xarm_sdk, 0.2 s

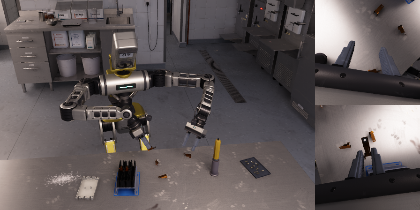R 480 35 934, 30 43 -85, 95 -18 24, 17. L 491 257 890, 30 -50 -81, -88 -47 -3, 52. Base. Camera 1674 -261 1864, -84 24 -49, 28 96 0
right.set_servo_cartesian([480.3, 35.3, 934.0, 164.1, -27.7, 87.1])
right.set_gripper_position(129)
left.set_servo_cartesian([491.0, 256.8, 889.9, -177.8, -35.5, -63.3])
left.set_gripper_position(405)
base.move(0.0, 0.0, 0.0)

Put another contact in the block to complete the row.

right.set_servo_cartesian([488.1, 10.9, 928.5, 158.9, -19.9, 106.8])
right.set_gripper_position(76)
left.set_servo_cartesian([479.9, 274.8, 871.7, -181.9, -21.1, -50.0])
base.move(0.0, -0.1, 0.0)
